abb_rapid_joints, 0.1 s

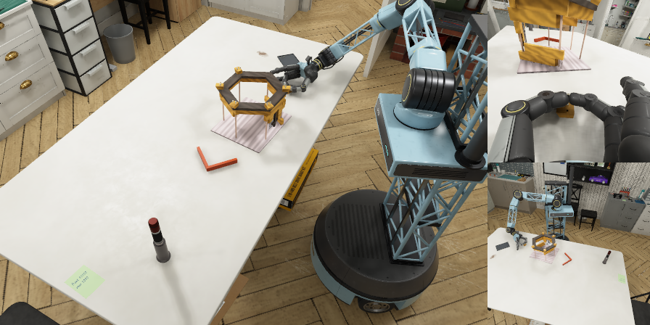R joints 98 79 41 91 28 60 -52, 504 -459 36, 72 65 -26, 68 -73 8, 0, tips 0 -13 158, 30 100 174, 0 10 161, -30 106 172. Torso joints 503. Base. Camera 569 1095 1154, 6 -68 -73, -100 -10 0
MoveAbsJ [97.8,79.3,40.7,90.7,27.5,59.8,-52.3], vmax, fine, tool0;
g_MoveTo 0.0;
Set_thumb [0.0,-12.8,157.9];
Set_index [30.3,100.1,173.9];
Set_middle [0.0,9.6,160.6];
Set_ring [-30.3,105.9,171.6];
Set_torso [503.1];
Set_base [0.0,0.0,0.0];

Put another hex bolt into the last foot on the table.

MoveAbsJ [97.7,79.4,40.7,90.5,27.5,59.8,-52.3], vmax, fine, tool0;
Set_thumb [0.0,-9.1,155.3];
Set_index [30.3,99.8,174.0];
Set_middle [0.0,4.6,158.5];
Set_ring [-30.3,111.3,167.6];
